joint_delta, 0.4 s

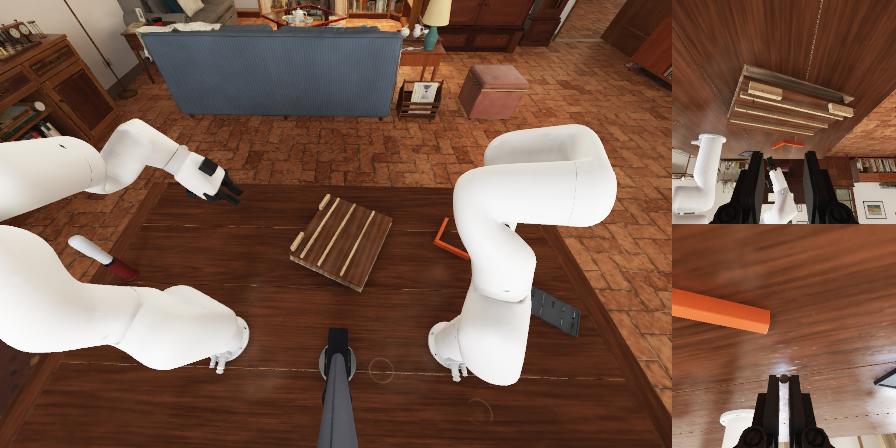R joints 60 25 -86 138 18 66 152, 337 -478 89, -41 7 -91, -23 -97 3, 7. L joints 24 -20 -42 134 26 74 65, 414 328 250, 0 -64 -77, 100 0 0, 30. Camera -87 2 799, 59 2 -81, 3 -100 0

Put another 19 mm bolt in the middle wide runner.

R828523348568578424499501 L500499500501500499500500
